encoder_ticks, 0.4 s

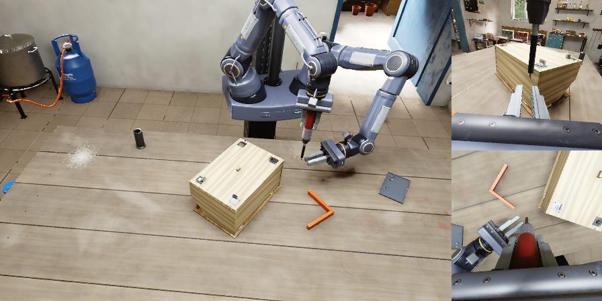R joints -56 43 -42 85 10 68 41, 468 -25 336, -1 0 -100, -42 -91 0, 32. L joints 17 67 6 97 70 60 17, 469 8 157, 8 -98 -16, -100 -9 0, 14. Torso joints 590. Base. Camera 1309 -476 1033, -73 14 -67, 18 98 1
1413,2537,1565,3019,2159,2827,2514,32,2246,2811,2117,3151,2844,2726,2246,14,590,0,0,2048

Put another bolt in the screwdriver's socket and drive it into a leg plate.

1406,2413,1521,3141,2097,2799,2468,22,2265,2769,2070,3151,2793,2739,2276,14,590,0,0,2048
